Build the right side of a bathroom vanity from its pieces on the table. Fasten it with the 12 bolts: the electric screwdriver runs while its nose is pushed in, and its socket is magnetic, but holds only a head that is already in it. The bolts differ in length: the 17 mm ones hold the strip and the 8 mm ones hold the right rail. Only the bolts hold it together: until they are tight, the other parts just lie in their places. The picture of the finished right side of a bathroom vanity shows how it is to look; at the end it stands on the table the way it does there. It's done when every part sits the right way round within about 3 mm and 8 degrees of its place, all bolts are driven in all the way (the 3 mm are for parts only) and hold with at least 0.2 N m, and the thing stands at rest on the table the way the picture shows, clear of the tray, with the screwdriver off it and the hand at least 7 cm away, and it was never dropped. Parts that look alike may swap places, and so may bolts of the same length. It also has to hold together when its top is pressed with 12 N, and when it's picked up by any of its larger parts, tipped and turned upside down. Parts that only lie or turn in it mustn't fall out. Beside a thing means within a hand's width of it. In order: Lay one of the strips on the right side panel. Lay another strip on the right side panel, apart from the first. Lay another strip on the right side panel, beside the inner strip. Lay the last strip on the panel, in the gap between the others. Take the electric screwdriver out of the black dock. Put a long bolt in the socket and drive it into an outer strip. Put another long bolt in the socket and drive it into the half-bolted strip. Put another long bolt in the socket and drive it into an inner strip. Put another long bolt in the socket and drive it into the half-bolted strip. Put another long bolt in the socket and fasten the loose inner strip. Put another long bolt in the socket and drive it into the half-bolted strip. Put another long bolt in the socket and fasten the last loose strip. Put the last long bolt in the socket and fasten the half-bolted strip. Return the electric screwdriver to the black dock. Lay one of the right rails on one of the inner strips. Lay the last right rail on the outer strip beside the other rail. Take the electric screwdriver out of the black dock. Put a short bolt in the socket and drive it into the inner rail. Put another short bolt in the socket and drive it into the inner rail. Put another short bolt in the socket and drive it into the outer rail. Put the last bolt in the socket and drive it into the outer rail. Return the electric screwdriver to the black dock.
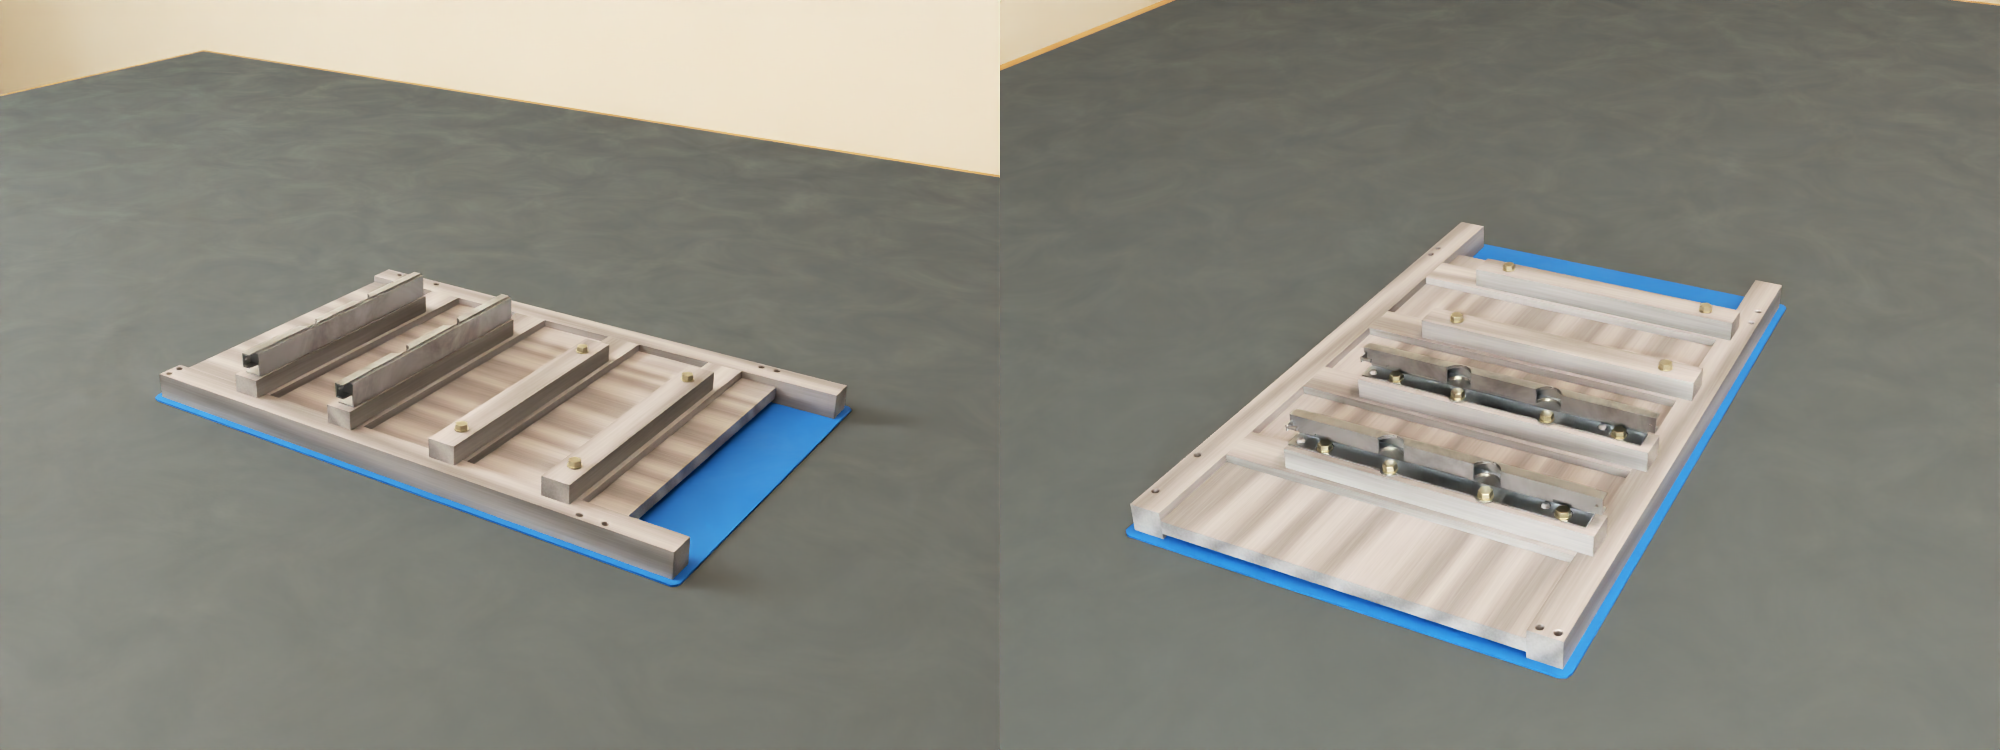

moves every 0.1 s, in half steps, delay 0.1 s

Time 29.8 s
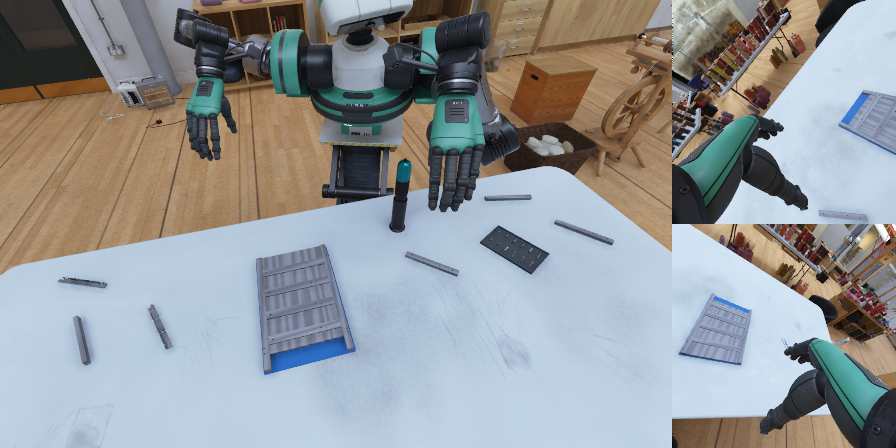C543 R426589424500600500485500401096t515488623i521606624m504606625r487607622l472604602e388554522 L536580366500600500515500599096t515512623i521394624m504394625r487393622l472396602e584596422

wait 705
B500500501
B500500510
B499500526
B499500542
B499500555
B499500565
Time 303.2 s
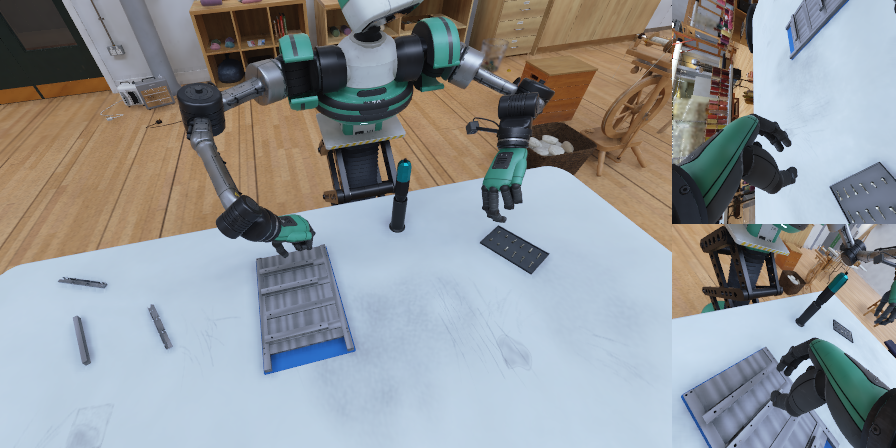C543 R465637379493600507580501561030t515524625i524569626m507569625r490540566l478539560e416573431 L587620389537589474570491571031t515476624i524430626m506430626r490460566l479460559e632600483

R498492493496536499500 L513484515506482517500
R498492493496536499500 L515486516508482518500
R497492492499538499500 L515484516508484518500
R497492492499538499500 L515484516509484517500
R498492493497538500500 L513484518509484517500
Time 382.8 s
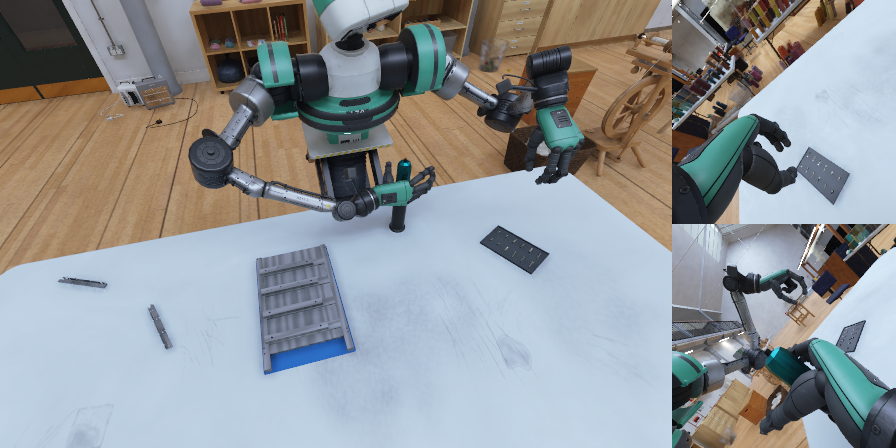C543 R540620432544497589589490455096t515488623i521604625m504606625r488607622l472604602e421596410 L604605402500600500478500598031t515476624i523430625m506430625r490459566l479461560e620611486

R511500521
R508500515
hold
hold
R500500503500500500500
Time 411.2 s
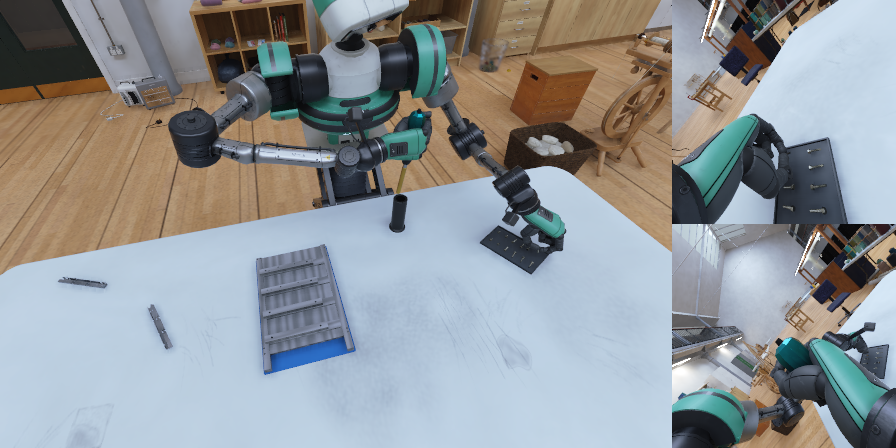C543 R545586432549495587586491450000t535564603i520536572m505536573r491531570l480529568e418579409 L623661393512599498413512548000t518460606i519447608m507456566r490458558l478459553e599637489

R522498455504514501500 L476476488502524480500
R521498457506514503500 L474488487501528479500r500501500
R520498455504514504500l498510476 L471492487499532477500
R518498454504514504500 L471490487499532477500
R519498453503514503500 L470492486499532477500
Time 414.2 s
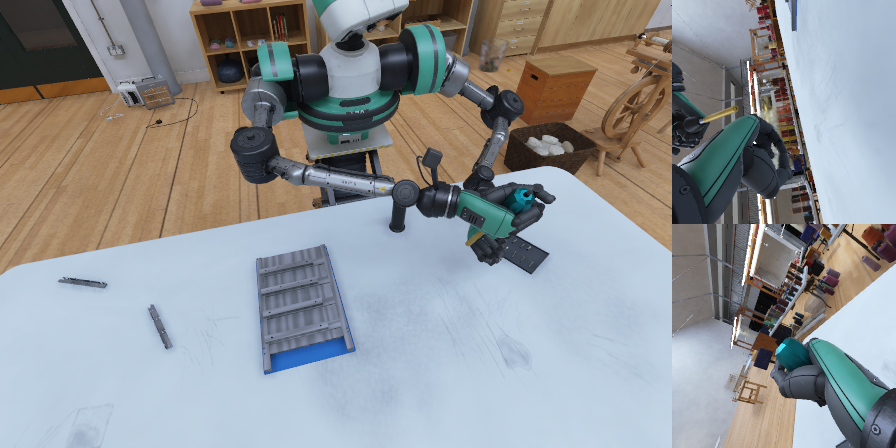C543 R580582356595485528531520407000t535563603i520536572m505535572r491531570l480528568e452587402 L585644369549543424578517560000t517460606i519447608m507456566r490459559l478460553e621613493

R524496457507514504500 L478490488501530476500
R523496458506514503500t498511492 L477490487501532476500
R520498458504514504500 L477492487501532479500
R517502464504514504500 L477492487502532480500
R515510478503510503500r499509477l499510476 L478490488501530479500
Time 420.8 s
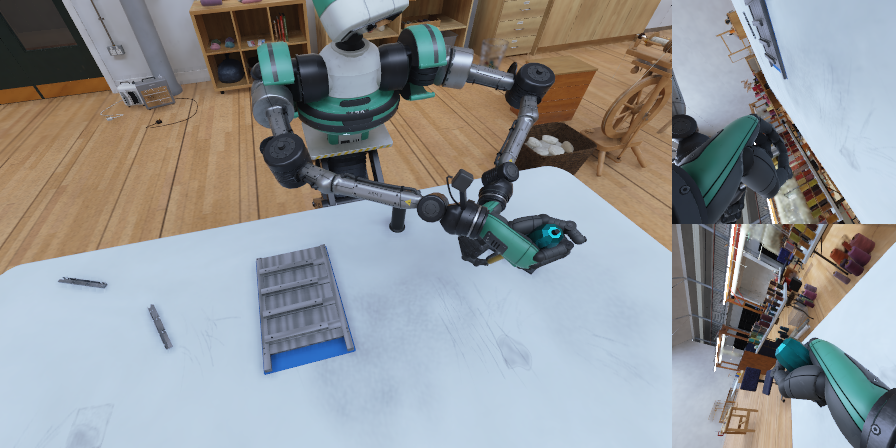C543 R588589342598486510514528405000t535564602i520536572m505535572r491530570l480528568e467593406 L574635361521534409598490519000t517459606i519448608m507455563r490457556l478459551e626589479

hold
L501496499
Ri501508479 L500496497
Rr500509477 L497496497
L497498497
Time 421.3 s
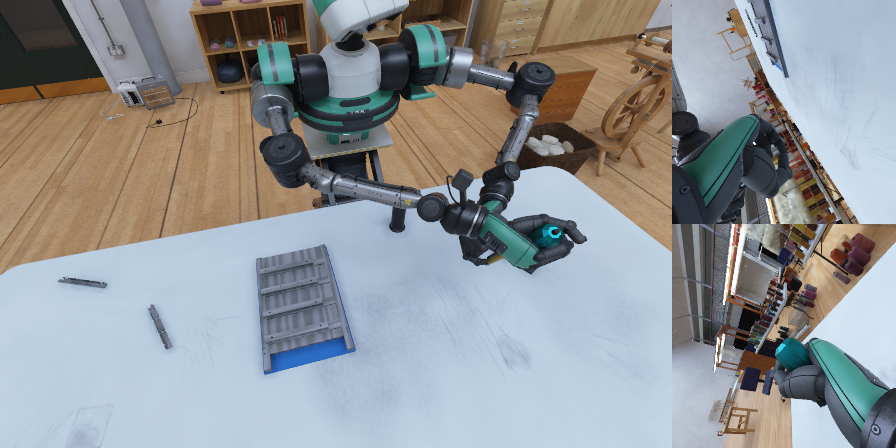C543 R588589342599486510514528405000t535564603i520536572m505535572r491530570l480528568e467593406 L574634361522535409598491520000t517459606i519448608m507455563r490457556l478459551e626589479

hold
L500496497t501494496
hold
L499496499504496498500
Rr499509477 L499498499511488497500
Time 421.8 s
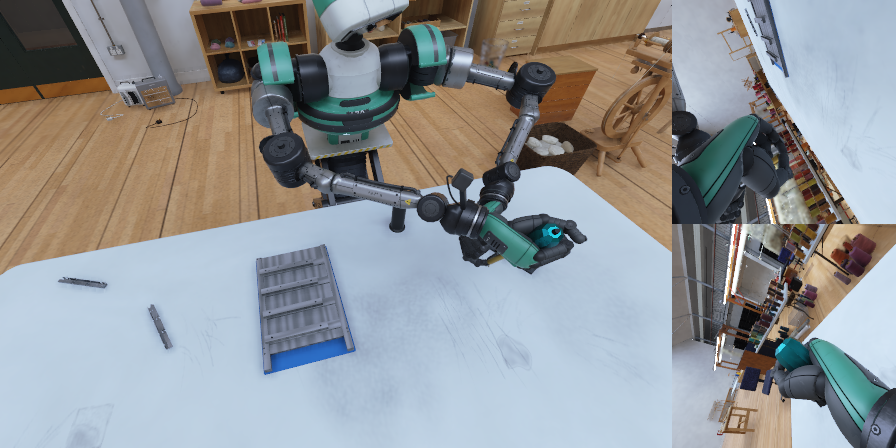C543 R588589342599486510514527405000t535564603i520536572m505535572r491531570l480528568e466593406 L574634360522535409598491520000t518460606i519448608m507455563r490457556l478459551e626589478

L497496497515482495500
L497496500518480495500
L497496500515476492500e492488476
L499498501510470490500
L497498500504466484500
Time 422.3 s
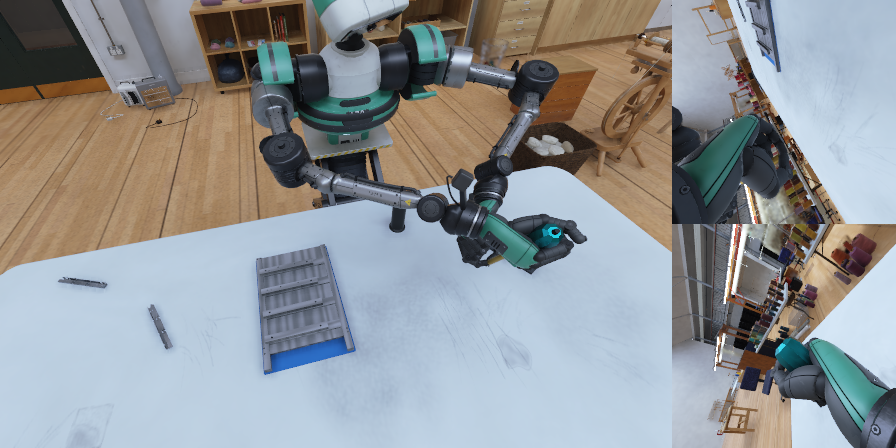C543 R588589342598486511514527405000t535564603i520536572m505535572r491531570l480528568e467593406 L574634360534544417594485531000t518460606i519448608m507455563r490457556l478459551e625586474

L496500502502466483500
L496498499502466483500
Rr498509477l499510476 L497498497501466484500
L499500499501464484500
R500496503t499510494 L501500499501464484500i501504497
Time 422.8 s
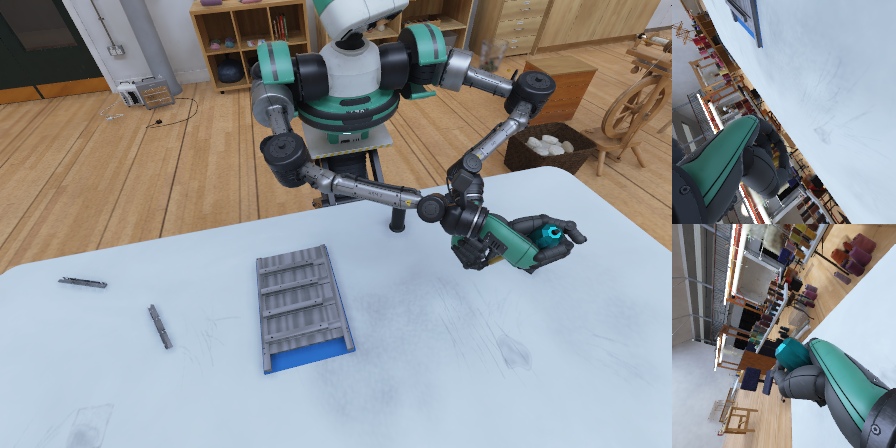C543 R588590342598486510514527405000t535564603i520536572m505535572r491530570l480528568e467593406 L575634360564540435576471558000t518460606i519448608m507455563r490457556l478459551e620590464

L500498500502464483500e463506446
L500498500501466482500t500494497i500504498
L497498500499466483500i500504498
Rr499509477l498510477 L496498499501466484500
L496500499501466484500
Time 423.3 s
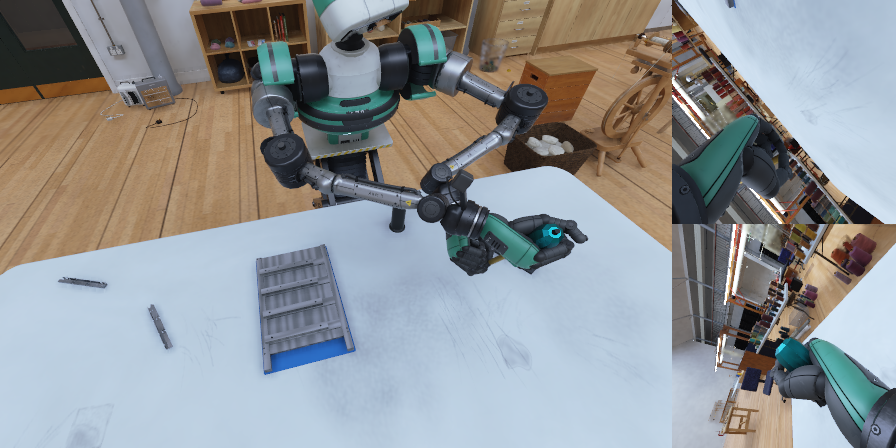C543 R588589342598486510514527405000t536563603i520536572m505535572r491530570l480528568e467594406 L576634361586529459550462578000t517459606i519448608m507455563r490457556l478459551e610592451

L497500497501466484500
L497500497501464484500
L499500499501464484500t501494496
Rt498511493 L499500499498466485500
L500500500498466485500i501504498
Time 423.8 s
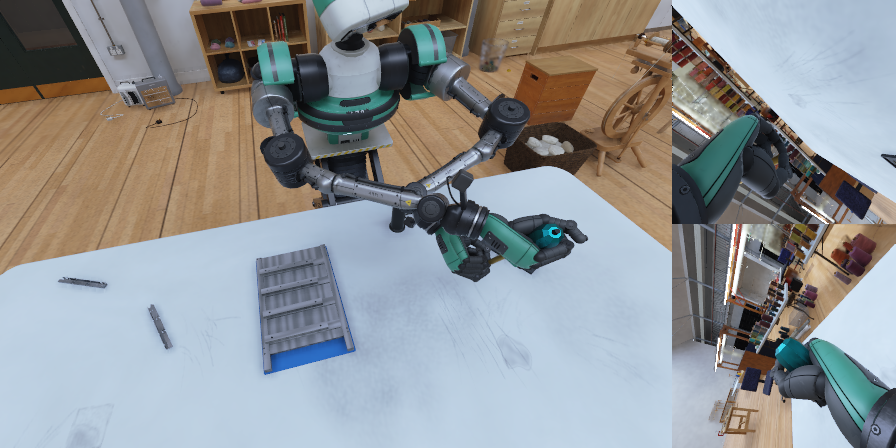C543 R588589342598486510514527405000t536563603i520536572m505535572r491530570l480528568e467593406 L576633362598516489518456588000t517459606i519448607m507455563r490457556l478459551e595596440

L499498501500472494500
L496498502502482507500
L496500502501490514500e493496496
L497502503
Ri500508480 L500502503499498504500
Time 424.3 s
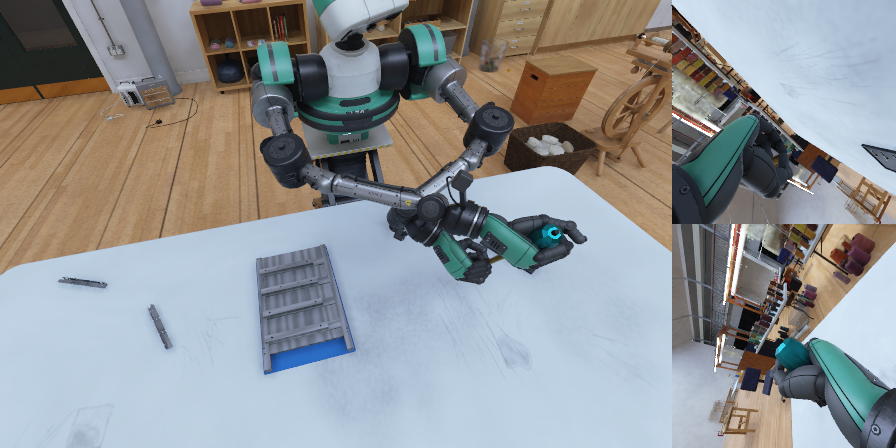C543 R588590342598486510514528405000t536563603i520536572m505535572r491530569l480528568e467593406 L575633362598515510498456590000t517459606i520448607m507455563r490457556l478459551e586597436

hold
hold
hold
hold
hold
hold
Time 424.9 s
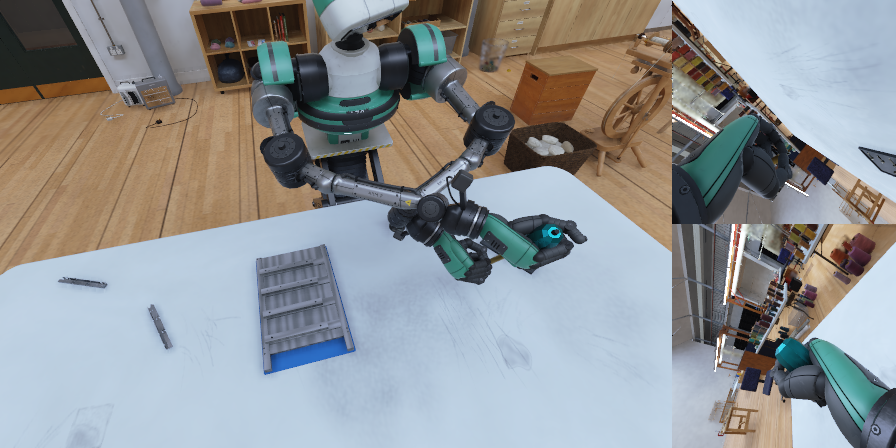C543 R588590342598486510514528405000t536563603i520536572m505535572r491530569l480528568e467593406 L575634363598517510498456590000t517459606i520448607m507455563r490457556l478459551e586597436

hold
hold
Rl499511477
hold
Lt502493496i500504499
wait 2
Rt497511493 Lt502493495
Rl498510477
hold
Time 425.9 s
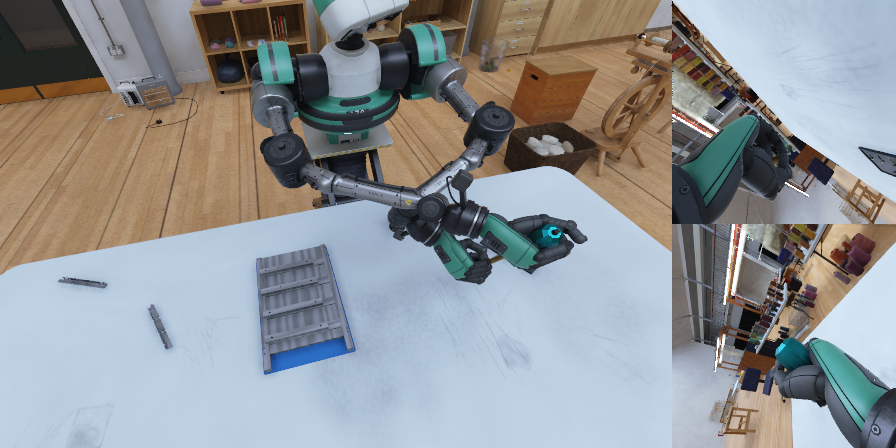C543 R588589342598486510514528405000t536563603i520536572m505535572r491530569l480528568e467594406 L575634363598517510498456590000t517459606i519448608m507455563r490457556l478459551e586597436

Rr500509477
hold
Rt498511492
hold
Ri501508479r499509477
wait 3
Rt499510494
Li501503499
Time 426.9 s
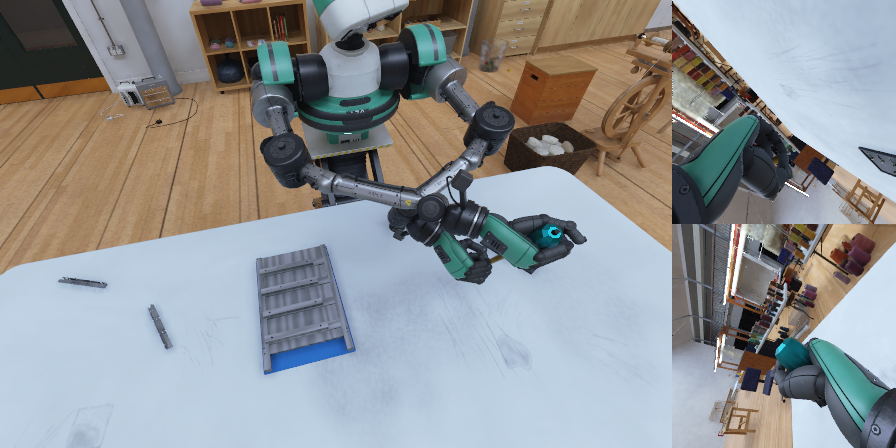C543 R588590342598486510514528405000t535564602i520536572m505535572r491530569l480528568e467594406 L575634363598517510498456590000t517459606i519448608m507455563r490457556l478459551e586597436

L499500501t501494496
Lt500498499i500501500
Lt500501500i499500500
Li499499500
Lt501502500i500498500
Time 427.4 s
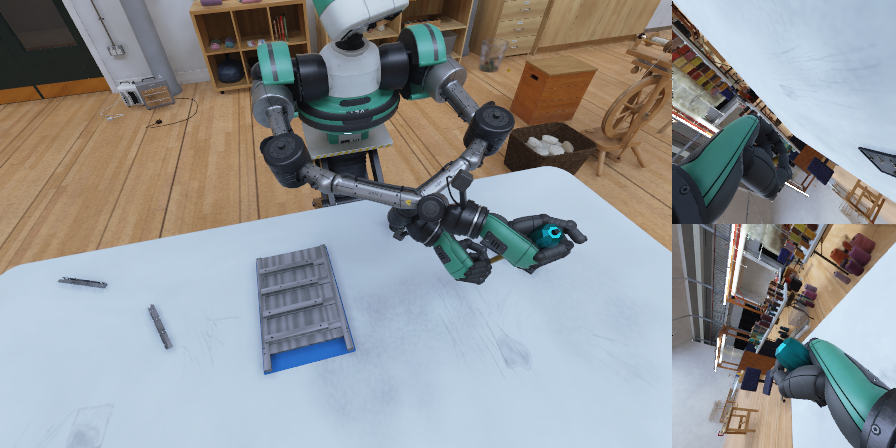C543 R588589342598486510514528405000t536564603i520536572m505535572r491530569l480528568e467593406 L575634363598517511498456590000t517460607i519448608m507455563r490457556l478459551e586597436

Lt500503500i499497500
Lt500505500i499494500m500500501r500500501l500500501
Lt500503500m500502504r500501502
Lm500503506r500502506l501502505
Rm499508478 Lm500502508r500501504l500501503
Lt500502500i500498500m500500506l501503504
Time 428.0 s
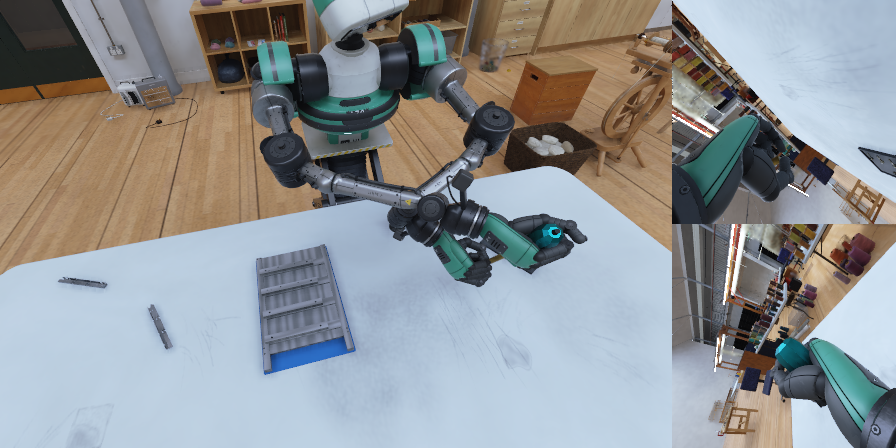C543 R588589342598486510514528405000t536564603i520536572m505535572r491530569l480528568e467593406 L575634363598517510498456590000t517465607i518442608m507457567r490458559l478459553e586597436

Rl499511477 Lt500503500i500497500m500499504r500502503l501502503
Rr498509477 Lr500502504l501501503
Lm500500502
Lr500500502
Rr499509477 L494500503r500499501l500499501
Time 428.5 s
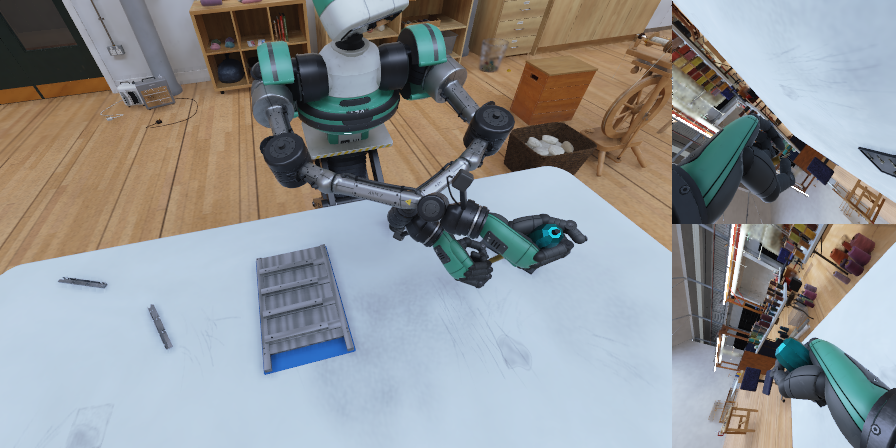C543 R588589342598486510514528405000t536564603i520536572m505535572r491530569l480528568e467593406 L575634363598517510498456590005t517467607i518439608m507457573r490461565l479462558e586597436

R499496501t498510494m500508478l498510477 L486502503r500499501
R500484494 L477506504
R499470486 L473508505
R500452489 L473508505
R498440496 L479506505
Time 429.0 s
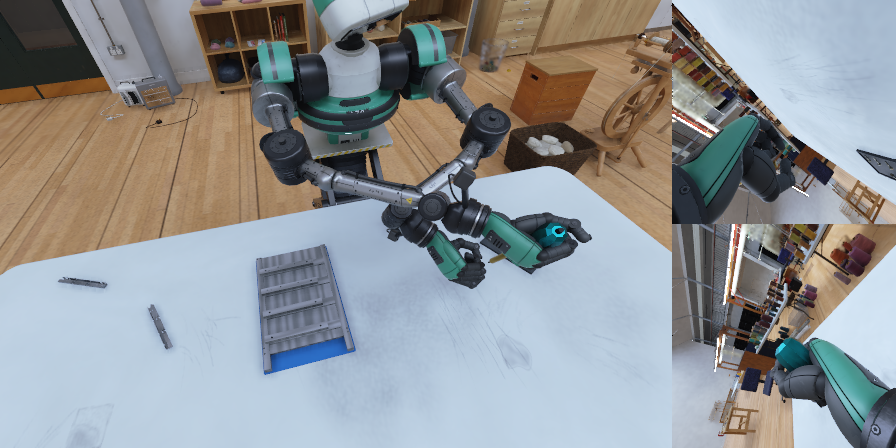C543 R588587341598486510514528405000t536563603i520536572m505535572r491530569l480528568e467590405 L571635363598517510498456590005t517468607i518438608m507457574r490460566l479461559e584598435

R489432500 L483506503
R475432504497502503500e468456490 L486504503
R446456505492502503500 L490502502
R421486506486502503500
R401510501485502502500e402542494 L499500501
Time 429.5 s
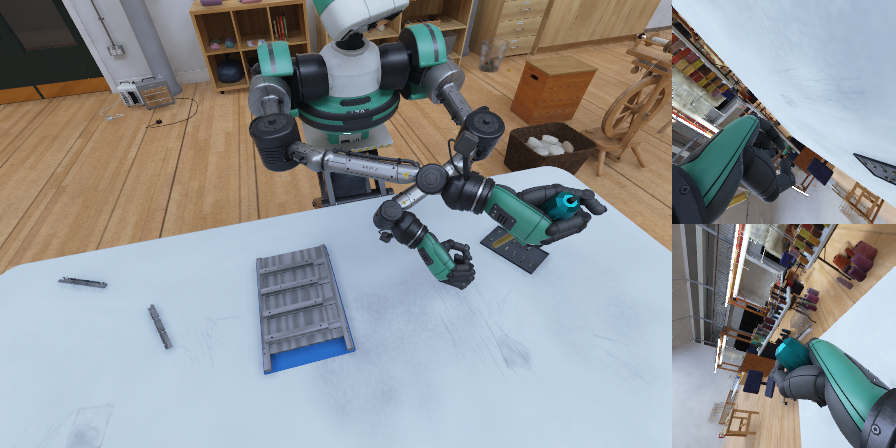C543 R583572340599487510513526404000t536563603i520536572m505535572r491530569l480528568e461580403 L567637364598517511498456590005t517468607i518438608m507457574r490460566l479461559e580599434

R397514502485502502500
R395516504485502502500
R397514508483502501500e403528516
R396516510483500501500
R396514510485500502500
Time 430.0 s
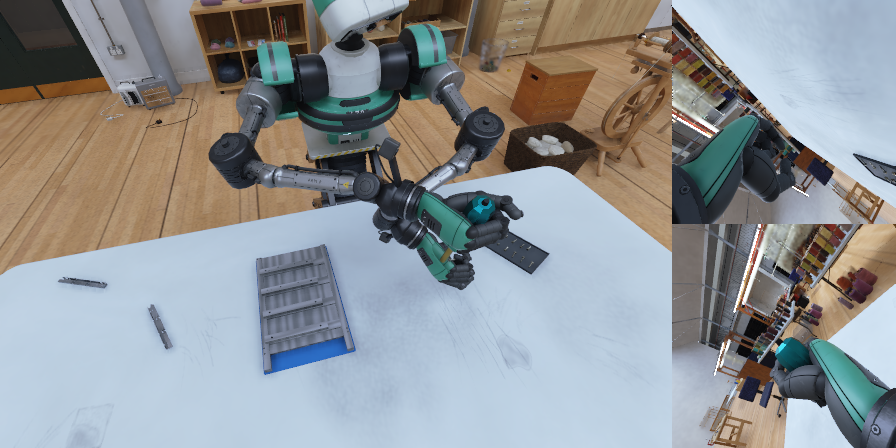C543 R557576340599489508509513401000t536563603i520536572m505535572r491530569l480528568e436591404 L567637364598517510498456590005t517468607i518438608m507457574r490460566l479461559e581599434

R393514507483500503500l499511477 L500500497
R396516507483502503500 L505502494i500501500
R394516505483502501500 L517504488t500499500
R396516507483500501500 L529504481t500498500i500502500
R397514505483500503500 L537504475t500498499i500502499
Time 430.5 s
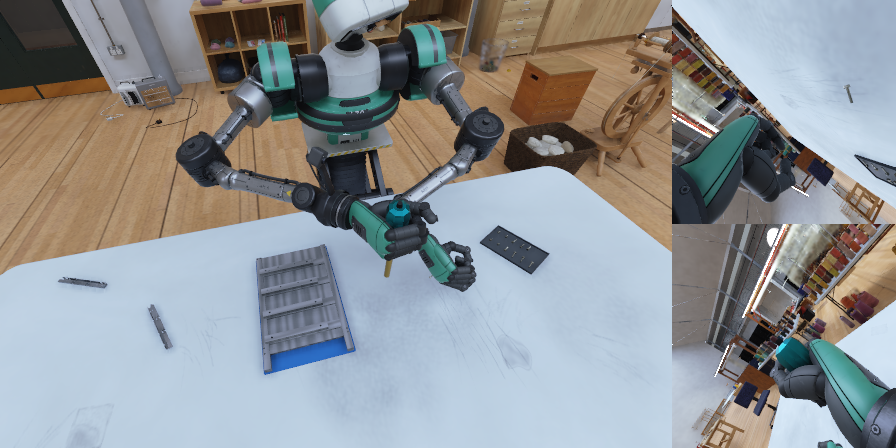C543 R532579342599492507507500400000t536563603i520536571m505535572r491530569l480528568e414596413 L568637363598517510498456590005t517468607i518439608m507457574r490460566l479461559e581599434

R398514504483502503500 L541504473t501496498i501504498m500500498r500500498l500500498
R398518504485502502500r499509477l498511478 L541504473t501493496i501507496m500500497r500500497
R401524504485500502500 L543504472t501493497m500500497l501500497
R422542501487500502500t498511493e469520539 L540502472t501492497i501507497m500500497r500500497
R450562500492500500500 L537504475t500496499i500503499m500500497r500500497l501499498
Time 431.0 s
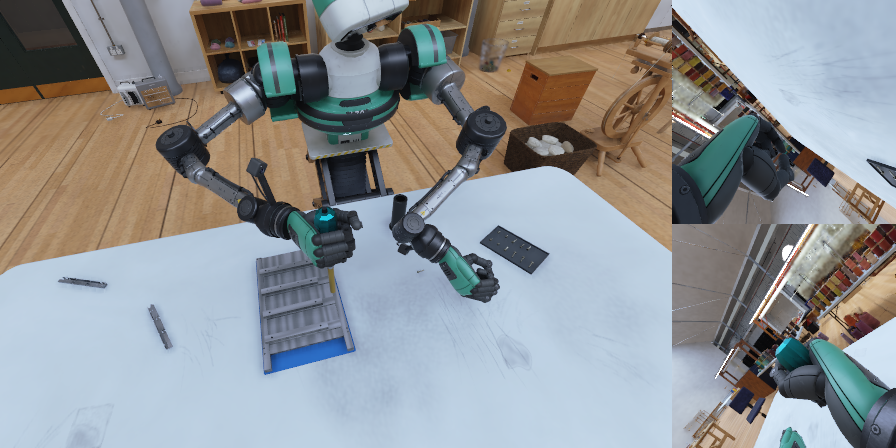C543 R503585343600494506505485401000t536563603i520536571m505534572r491530569l480528568e398595426 L579639355598517511498456590000t518461603i519446605m507457571r490460563l479461557e582599434

R477584501 L532504478t500499500i500501500m500500497l500500498
R493590499i500509480 L528504482t499505503i499496503m499499504r500499503l500501503e500492497
R500580500 L521502486m499498504l500501503
R501556501m500509479 L514502491
R501526501 Lm500500502r500500502l500500502
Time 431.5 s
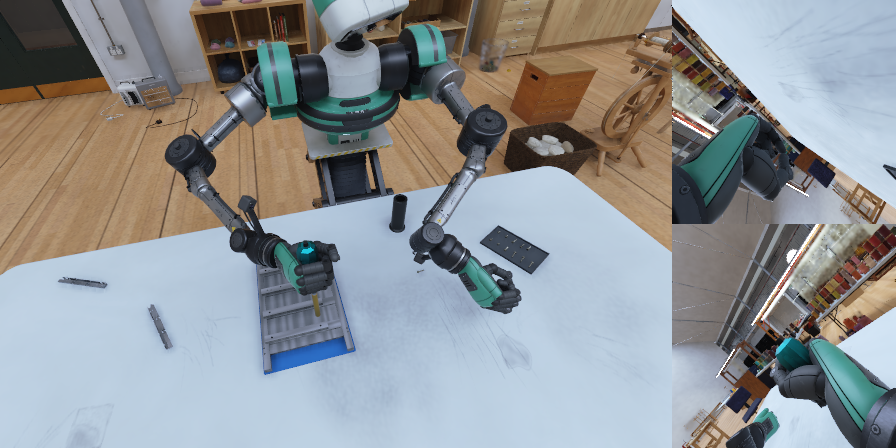C543 R496603343600494506505481402000t536564603i520536571m505534572r491530569l480528568e398606430 L586640350598517511498456590000t518461605i519445606m506457570r490459563l479461557e582598434

R501508501
hold
L501498501m500500501r500501501
Lm500500501
hold
Ri501509480
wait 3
R500498503
Rt497511493
hold
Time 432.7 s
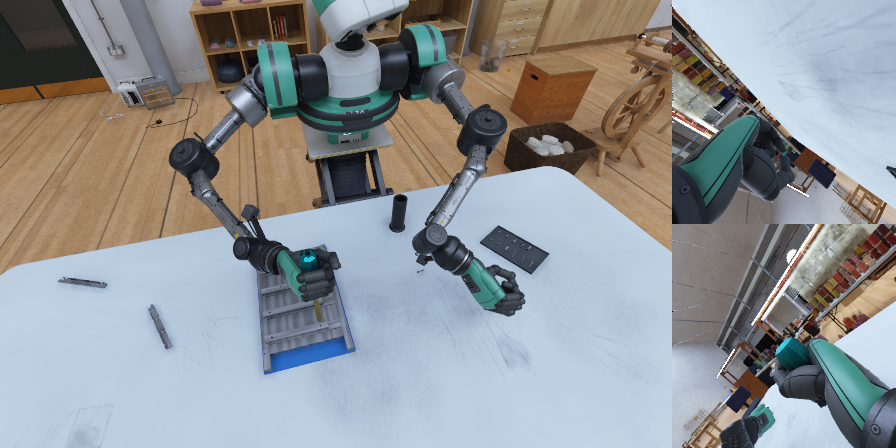C543 R497608343600494506505481402000t536564603i520536571m506534572r491530569l480528568e399608431 L588640349598517510498456590000t517464606i518443608m506456574r490460566l479461559e582598434

R501496501499500501500
Rl498511479
Rm499509480
R499498501t498511493
hold
hold
hold
hold
hold
Rm500509480
hold
hold
hold
hold
hold
hold
hold
Rt499511492
hold
hold
hold
hold
hold
hold
Rt498510494
hold
Ri501509480
hold
hold
Rr500509477
hold
Rt497510494
Rl499511479
hold
Rr499509477
hold
Rl498511479
hold
hold
hold
hold
Rl498511480
hold
Rt498510493
Rr498509477
hold
hold
Rt498510494m500509481
hold
hold
Rr499509477
hold
hold
Rm499509481
hold
Rl498511479
hold
hold
hold
hold
hold
hold
hold
Rt499510494
Rm500509480
hold
hold
hold
Rt498510493
hold
hold
hold
hold
hold
hold
hold
Rt497510494r500509477
hold
hold
hold
hold
Rr499509477
hold
Rt498510494
hold
hold
hold
hold
hold
hold
hold
Rr498509477
hold
hold
hold
hold
hold
Rl499511479
Rr499509477
hold
Rl498511479
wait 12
Rt499510493
hold
hold
Rt498510494
hold
hold
hold
hold
hold
hold
Rr500509477
hold
hold
hold
hold
Rt497510494r499509477
hold
hold
hold
hold
hold
hold
hold
hold
hold
Rr498509477
hold
hold
Rt498510493
Rl497510479
hold
hold
Rl498511479
Rr499509477
hold
Rm499509480
hold
Rl498511479
hold
hold
hold
hold
Rl499511478
hold
Rm500509480
hold
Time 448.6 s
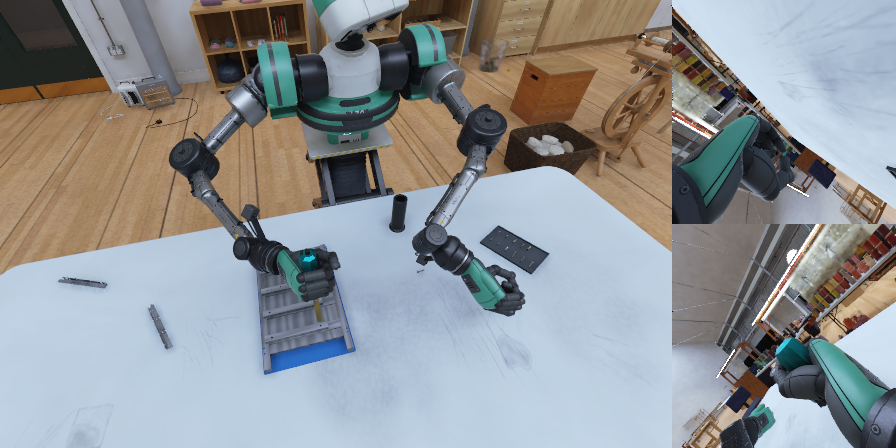C543 R497608343600494506505481402000t536564603i520536571m505535572r491530569l480528568e399608431 L588640349598517510498456590000t517464606i518443608m506456574r490460566l479461559e582598434

hold
Rl498511479
hold
hold
hold
hold
hold
Rr500509477
hold
hold
hold
hold
Rr499509477
hold
hold
hold
hold
hold
hold
Rt499510494
hold
hold
Rt498510494
hold
Rr498509477
hold
hold
hold
hold
hold
hold
hold
Rr499509477
hold
Rt497510494
hold
hold
hold
hold
hold
hold
hold
Rt498510493
hold
hold
hold
hold
hold
Rt498510494
hold
hold
hold
hold
hold
hold
hold
hold
hold
Rr500510477
hold
hold
hold
hold
Rr499509477
hold
hold
hold
hold
hold
hold
Rl498511480
Rr498509477
hold
hold
hold
hold
hold
hold
hold
Rr499509477
hold
hold
hold
hold
hold
Rl498511479
hold
hold
hold
hold
hold
hold
hold
hold
hold
hold
hold
hold
hold
hold
Rr500510477
hold
hold
hold
hold
Ri500509481r499509477
hold
hold
Rt499510494
hold
Ri501509481
Rr499509477
hold
Rt498510493
hold
hold
hold
hold
Rr498509477
hold
Rt497510494m499509480
hold
hold
hold
hold
Rr499509477
hold
Rt498510494
Rm500509480
hold
hold
hold
hold
hold
hold
Ri502509480
hold
hold
hold
Rr499510477l499511479
hold
hold
Ri501509480l498511479
hold
Rt498510493
hold
hold
hold
hold
hold
hold
hold
hold
hold
hold
hold
hold
hold
hold
hold
Ri500509481
hold
hold
hold
Rl498511479
hold
hold
Ri501509480
hold
hold
hold
hold
hold
hold
hold
hold
hold
hold
hold
hold
hold
hold
hold
Ri502509481
hold
hold
Rt498510494
hold
hold
hold
Ri501509481
hold
hold
hold
hold
hold
hold
hold
hold
hold
hold
hold
Ri500509480
hold
Rr499509477
hold
hold
hold
hold
hold
Ri501509480
hold
hold
hold
hold
hold
hold
hold
hold
hold
hold
hold
hold
hold
hold
hold
Rr498509477
Ri502509481
hold
hold
hold
hold
hold
Ri501509481r499509477
hold
hold
hold
hold
hold
hold
hold
hold
hold
Rt497510494
hold
Rl499511479
hold
hold
Rt498510494
Rl498511479
hold
hold
hold
Ri501509480
hold
hold
hold
hold
hold
hold
Rt498510493r499510477
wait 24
Rl497511479
Ri500509481
hold
Rl498511479
hold
hold
Ri501509481
hold
hold
hold
hold
Rl499511479
hold
hold
Rl498511479
hold
hold
hold
hold
hold
hold
hold
hold
Ri502509481
hold
hold
hold
hold
hold
hold
Ri501509481
hold
hold
hold
hold
hold
hold
hold
hold
hold
hold
hold
hold
hold
hold
hold
hold
hold
Ri500509480
hold
hold
hold
hold
hold
hold
Ri501509481
hold
hold
hold
hold
hold
hold
hold
hold
hold
hold
hold
hold
Ri502509480
hold
hold
hold
hold
hold
hold
Ri501509481
hold
Rl497511479
hold
hold
Rr498509477l498511479
hold
hold
hold
hold
hold
hold
hold
Rr499509477
Rl499511479
hold
hold
hold
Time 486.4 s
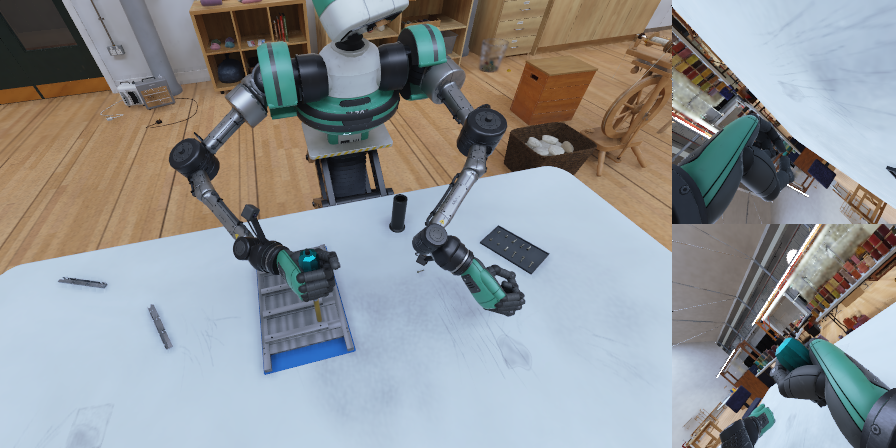C543 R497608343600494506505481402000t535564603i520536571m505535572r492530569l480528568e399608431 L588640349598517510498456590000t517464606i518443608m506456574r490460566l479461559e582598434

Rl498511479
hold
hold
hold
Ri500509481
hold
hold
hold
hold
hold
Ri501509480
hold
hold
hold
hold
hold
Rr500510477
hold
hold
Rt497510494
hold
Ri502509481r499509477
hold
Rt498510494
hold
hold
hold
hold
Ri501509481
Rr498509477
hold
hold
hold
hold
hold
hold
hold
Rr499510477
hold
hold
hold
Rt498510494
hold
hold
hold
hold
Rt498510493
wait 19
Rl497511479
hold
hold
Rl498511479
hold
hold
Rl498511479
hold
hold
hold
hold
hold
hold
hold
Ri500509481
Rl499511479
hold
hold
hold
Ri501509481l498511479
hold
hold
Rr499510477
hold
Rm499509481
hold
hold
hold
L500498503
R501490501 L505492515499500507500
R501480501 L514484532499500516500
R500468503i502509481 L524476550498500526500
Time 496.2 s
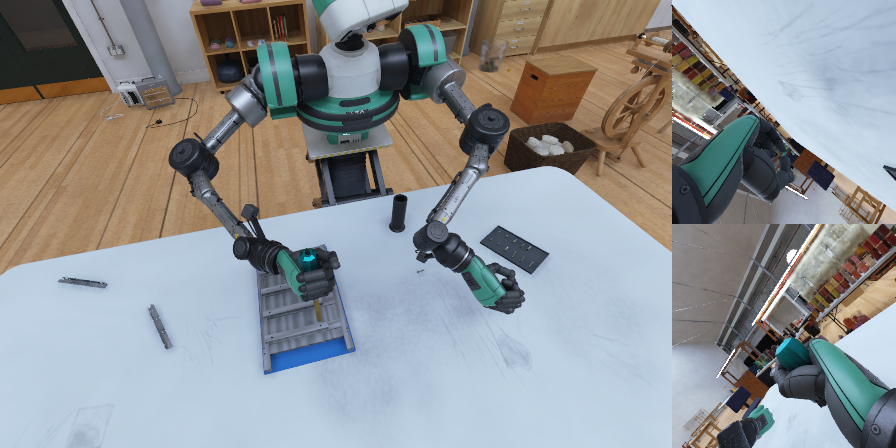C543 R497607343600494506505481402000t536564602i519536571m505535572r491530569l480528568e399608431 L588640351597520510500456590000t517464606i518443608m506456574r490460566l479461559e583598435

R500462503 L531470564498500531500
R499456504 L534464572496500534500
R500454503t497510494m500509480 L535464577497500535500
R499454501 L537466578497498535500
R500462500 L535466577497498535500e574480582
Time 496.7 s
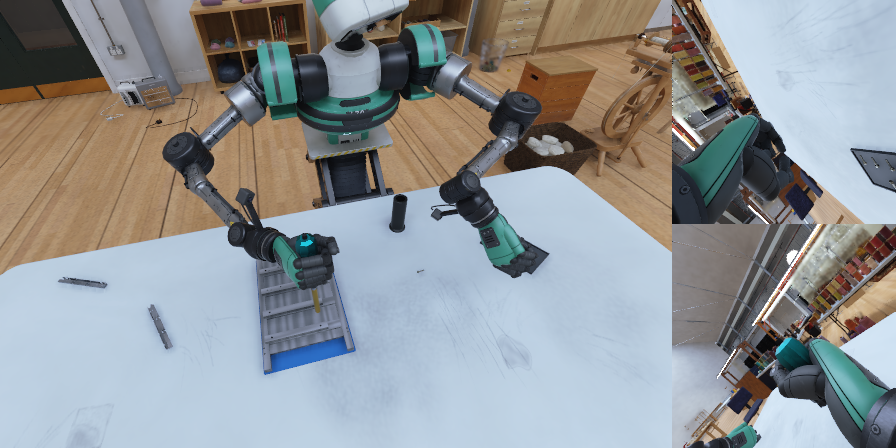C543 R497597343600494506505481402000t536564602i520536571m505535572r491530569l480528568e397603430 L596633368588547508513460591000t517464606i518443608m506456574r490460566l479461559e606595449

R500472500 L535466574497498535500
R500478503 L537466575499498537500
Ri501509481 L538470576497500538500
L538468576497500538500
Rt498510494 L538466576499500537500
